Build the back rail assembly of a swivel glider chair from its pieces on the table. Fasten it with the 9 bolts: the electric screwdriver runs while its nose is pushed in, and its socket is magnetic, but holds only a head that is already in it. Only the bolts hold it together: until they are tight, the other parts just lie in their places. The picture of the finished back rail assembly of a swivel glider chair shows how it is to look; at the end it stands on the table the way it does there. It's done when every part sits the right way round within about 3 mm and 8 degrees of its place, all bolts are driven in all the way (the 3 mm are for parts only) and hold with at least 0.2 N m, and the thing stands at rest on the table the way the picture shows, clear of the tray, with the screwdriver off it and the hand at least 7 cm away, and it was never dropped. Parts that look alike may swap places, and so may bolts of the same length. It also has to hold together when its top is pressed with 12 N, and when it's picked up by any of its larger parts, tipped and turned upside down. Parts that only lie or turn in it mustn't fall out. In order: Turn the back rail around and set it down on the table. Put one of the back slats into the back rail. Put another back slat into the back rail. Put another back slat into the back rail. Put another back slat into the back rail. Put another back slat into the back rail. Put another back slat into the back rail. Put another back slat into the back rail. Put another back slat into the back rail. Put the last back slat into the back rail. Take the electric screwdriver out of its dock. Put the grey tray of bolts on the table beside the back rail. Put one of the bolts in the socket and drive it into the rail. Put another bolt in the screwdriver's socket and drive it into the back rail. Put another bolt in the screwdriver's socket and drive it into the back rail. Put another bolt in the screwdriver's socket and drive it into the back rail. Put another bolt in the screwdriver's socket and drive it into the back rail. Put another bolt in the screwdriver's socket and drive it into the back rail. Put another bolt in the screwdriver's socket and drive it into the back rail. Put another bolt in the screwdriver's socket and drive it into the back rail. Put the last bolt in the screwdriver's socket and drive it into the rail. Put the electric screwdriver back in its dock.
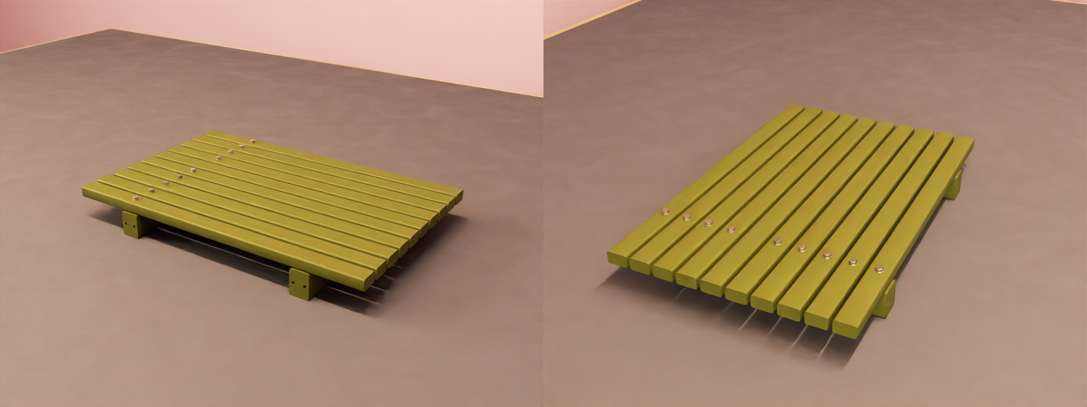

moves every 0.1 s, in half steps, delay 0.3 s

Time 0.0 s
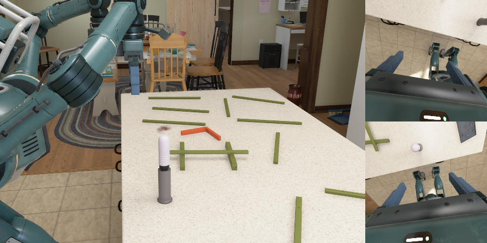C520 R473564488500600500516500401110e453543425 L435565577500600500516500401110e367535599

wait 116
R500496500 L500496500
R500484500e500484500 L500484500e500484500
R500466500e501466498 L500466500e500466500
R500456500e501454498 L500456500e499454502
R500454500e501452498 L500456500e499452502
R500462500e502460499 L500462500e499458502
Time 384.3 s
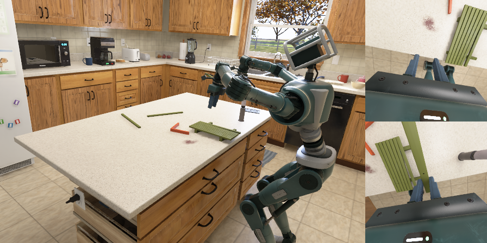C520 R597593661486599510560500580017e671553686 L546595574486598510561500580036e560551494

R506578456489496486500
R507582454489496486500
R508584451489496486500
R508584451490496487500e469536491
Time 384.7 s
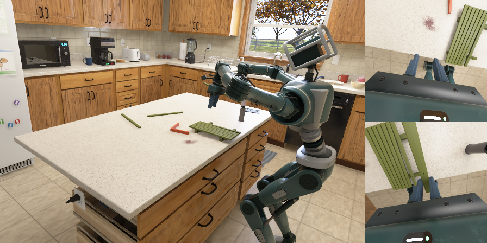C520 R598606654495600505558499582017e667558686 L546595574486598510561500580036e560551494

R506582452490496487500
R506582456490496487500
R504576465491496489500
R501566471493496492500
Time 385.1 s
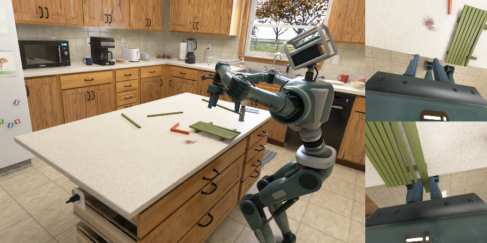C520 R599624643506600497555499583017e660566685 L546595574486598510561500579036e560550494

R501556483497498495500
R501544490
R501528497
R500516500
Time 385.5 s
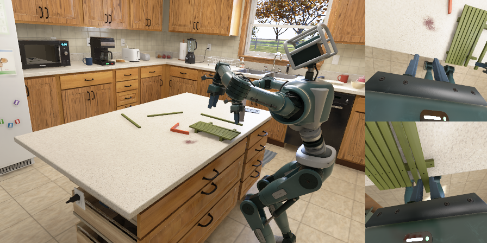C520 R600641635514599491553500585017e655576682 L546595574486598510561500580036e560550494

R500506500
hold
hold
hold
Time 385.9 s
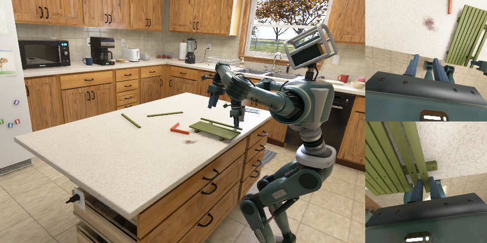C520 R600646635515599491553500585017e654580681 L546595574486598510561500580036e560550494

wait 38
R503500501
R504504500499500498500
R503508501
R500510500
R500510500
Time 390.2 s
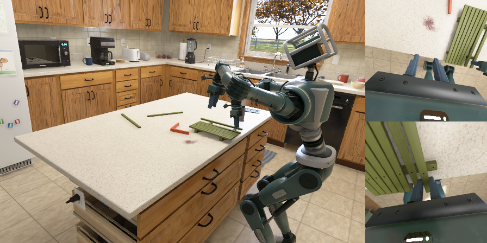C520 R601647635515599491553500585017e654580681 L546595574486598510561500580036e560550494

R501510497
R498506497
R498504497497500499500
R499504498
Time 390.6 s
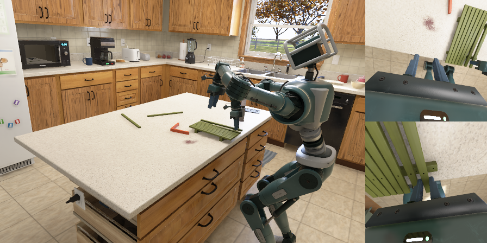C520 R601649635516598491553500585017e654581681 L546595574486598510561500580036e560550494

R500504500
R500502500
R500504500
R500504500
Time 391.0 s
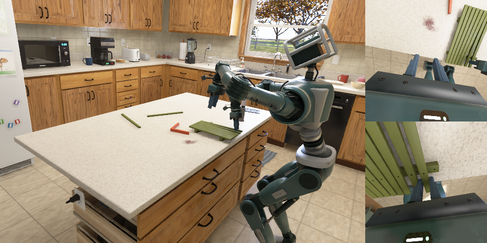C520 R601650634516598489553501585017e653582681 L546595574486598510561500580036e560550494

R500504500
R500506500
R500500500500500500500
R500500500499500498500
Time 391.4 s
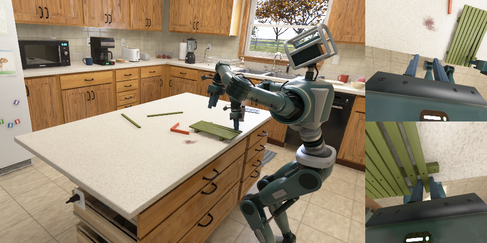C520 R601651634515598490553501585017e653582681 L546595574486598510561500580036e560550494

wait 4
R500500500499500498515
R500500500499500498504
hold
R498500497
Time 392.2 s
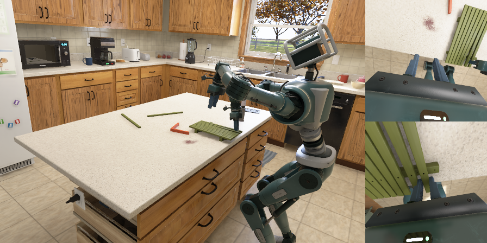C520 R601650634515598490553501585017e653582680 L546595574486598510561500580036e560550494

R497500495
R496500493
R496500493
R497500495
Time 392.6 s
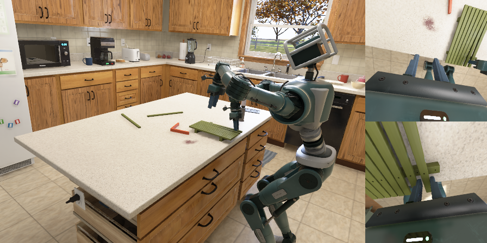C520 R600651634516598489553500585021e653582680 L546595574486598510561500580036e560550494

R498500497
hold
hold
R500492500
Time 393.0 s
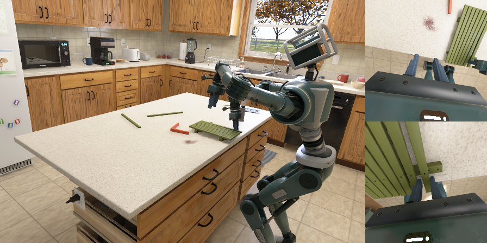C520 R600651633516598489553500585021e652582679 L546595574486598510561500580036e560550494

R500476500500500500515
R500446500
R500418500
R500398500
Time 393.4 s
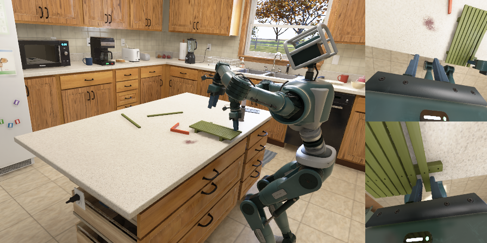C520 R600649632516598489553501585021e652582679 L546595574486598510561500580036e560550494

R500392500
R500424500
R500470500
hold
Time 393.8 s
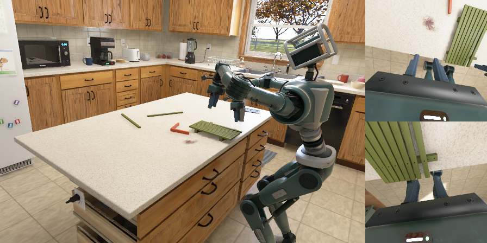C520 R600630632516598489553501585036e652574680 L546595574486598510561500580036e560550494

hold
hold
hold
hold
hold
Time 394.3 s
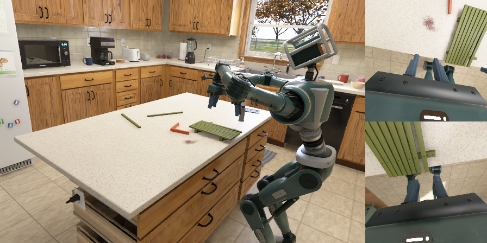C520 R600623632516598489553500585036e652570680 L546595574486598510561500580036e560550494

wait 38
R501500502
R505494509501500502500
R510488520504500502500
R521478539506502506500
R534468557506504510500
R542458570508504514500e577472535
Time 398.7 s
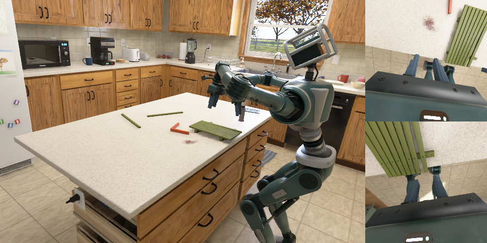C520 R600623634515598490553500585036e653569681 L546595574486598510561500580036e560550494

R545452578511504514500
R545454578510504513500
R545458578510504513500
R545454578510504513500
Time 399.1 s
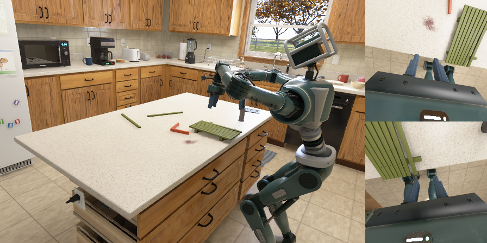C520 R608615647507600496555500584036e666565687 L546595574486598511561500579036e560549494

R546452577510504513500
R543456575510504513500
R541458571510504513500
R531466556508504509500
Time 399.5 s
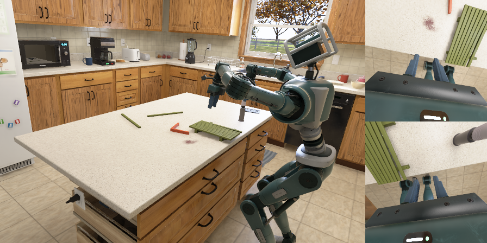C520 R618604665496600503558500582036e685562692 L546595574486598511561500580036e560549493

R521478539506502506500
R509490523
R502496508501500502500
hold
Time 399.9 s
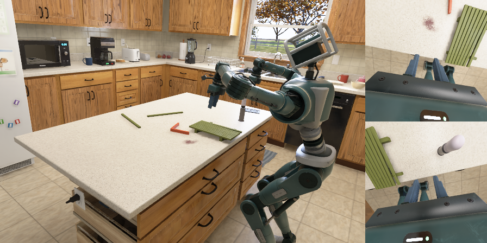C520 R626596678487599509560500580036e701562693 L546595574486598511561500580036e560549493

hold
R500500500
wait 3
B500502500
B500504500
B500506500
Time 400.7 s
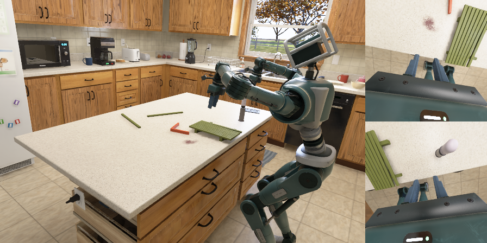C520 R626595680486599510560500580036e704562693 L546595574486598510561500580036e560549494

B500507500
B500508500
B500509500
B500511500
